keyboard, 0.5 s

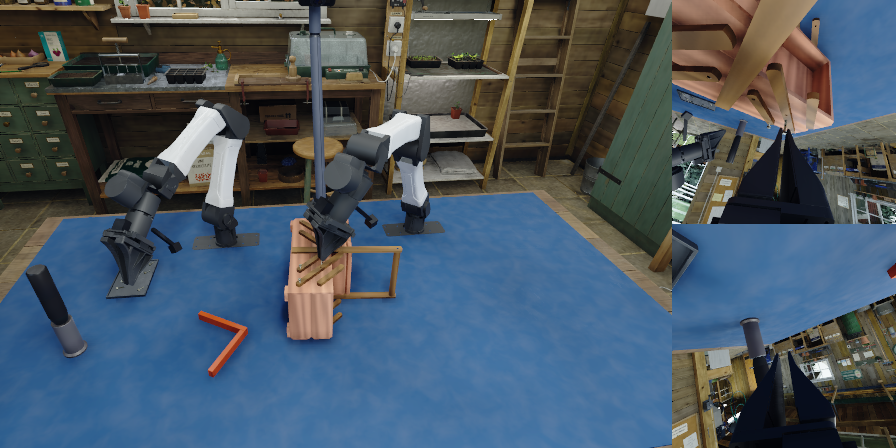R -456 629 702, -18 56 -81, 95 -12 -29, 12. L -14 552 709, -55 78 -31, 52 2 -85, 6. Camera 744, 1 55 83, 100 -2 0

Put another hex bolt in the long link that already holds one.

R> a68 f44 w73 i12 e28 l3 L> a2 f2 s1 x6
